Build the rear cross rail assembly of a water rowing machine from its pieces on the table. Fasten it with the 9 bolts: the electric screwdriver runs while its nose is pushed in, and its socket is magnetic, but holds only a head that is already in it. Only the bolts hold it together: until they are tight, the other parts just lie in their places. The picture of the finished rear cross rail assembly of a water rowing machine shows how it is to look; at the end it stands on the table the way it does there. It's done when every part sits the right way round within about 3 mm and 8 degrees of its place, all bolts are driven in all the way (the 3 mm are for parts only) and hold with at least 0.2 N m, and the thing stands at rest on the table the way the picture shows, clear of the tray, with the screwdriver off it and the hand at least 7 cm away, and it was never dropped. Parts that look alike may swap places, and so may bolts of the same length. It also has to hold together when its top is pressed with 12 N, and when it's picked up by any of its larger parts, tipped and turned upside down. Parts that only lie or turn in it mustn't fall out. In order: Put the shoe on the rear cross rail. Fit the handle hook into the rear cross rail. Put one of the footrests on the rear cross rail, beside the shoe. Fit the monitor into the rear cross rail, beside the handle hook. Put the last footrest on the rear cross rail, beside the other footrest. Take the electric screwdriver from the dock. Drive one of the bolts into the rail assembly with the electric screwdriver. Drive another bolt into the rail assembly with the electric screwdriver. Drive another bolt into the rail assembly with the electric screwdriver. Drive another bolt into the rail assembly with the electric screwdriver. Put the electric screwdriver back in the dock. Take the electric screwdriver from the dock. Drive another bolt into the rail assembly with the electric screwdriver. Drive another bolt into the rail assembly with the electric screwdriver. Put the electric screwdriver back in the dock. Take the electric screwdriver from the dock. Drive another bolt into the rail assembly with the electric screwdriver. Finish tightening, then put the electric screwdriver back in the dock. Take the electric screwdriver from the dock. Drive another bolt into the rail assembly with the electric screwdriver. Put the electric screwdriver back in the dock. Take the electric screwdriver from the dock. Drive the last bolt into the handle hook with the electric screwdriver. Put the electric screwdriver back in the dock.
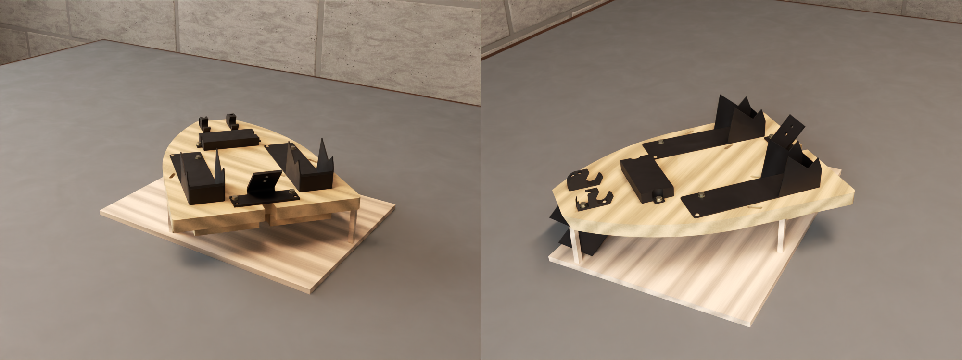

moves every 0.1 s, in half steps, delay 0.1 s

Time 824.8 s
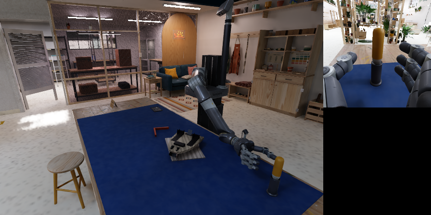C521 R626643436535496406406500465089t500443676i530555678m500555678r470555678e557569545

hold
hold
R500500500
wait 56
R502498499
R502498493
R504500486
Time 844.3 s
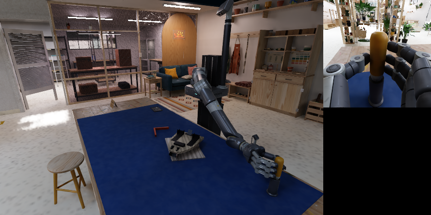C521 R631643419535498406406502465029t500474674i530527677m500527677r470527677e567576544

Rt500522491i500487496m500486496r500486496
hold
Rt500523491
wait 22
Rt500522492
hold
hold
hold
hold
hold
Rt500516495i500491498m500491498r500490498
Rt500505499i500497500m500497500r500497500
Rt500499500i500501500m500501500r500501500
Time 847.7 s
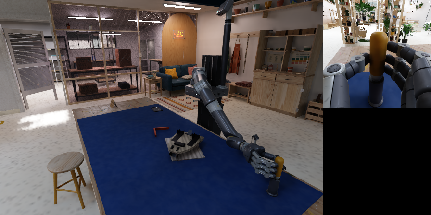C521 R631643419535498406406502465029t500474674i530526677m500526677r470526677e567576544

Rt500498500i500502500m500502500r500502500
hold
Rt500499500
Rt500495500i500504500m500504500r500504500
Rt500493500i500506500m500505500r500505500
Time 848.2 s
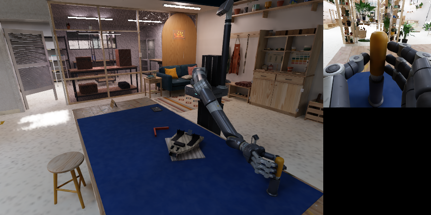C521 R632643419535498406406502465035t500471675i530529678m500529678r470529678e567576544

Rt500493501i500505500r500505500
Rm500503500
R500498500500498500500
R497498500498488501500t500498500r500501500
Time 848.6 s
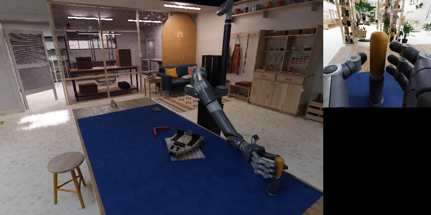C521 R632643419535498406406502465046t500465676i530534678m500534678r470534678e567576544

R496498501496478501500
R493500501496476501500t500499500
R493502501497478503500
R497500503498486501500
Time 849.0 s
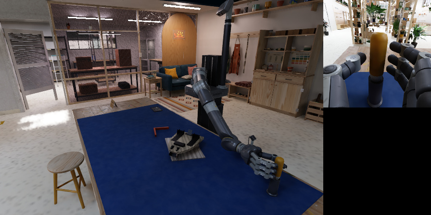C521 R631643419550496414414499450048t500463676i530534678m500534678r470534678e564577544

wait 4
R500500500
hold
hold
hold
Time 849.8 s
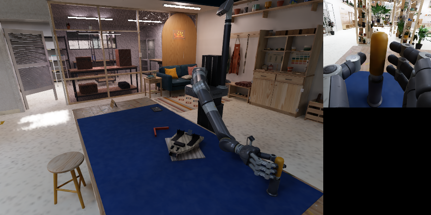C521 R631643420552496415415499448048t500463676i530534678m500534678r470534678e564578544

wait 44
R502500499504500499500
R502500499506500498500t500501500r500499500
Rt500506499i500497500m500497500r500497500
Rt500513497i500494499m500494499r500493499
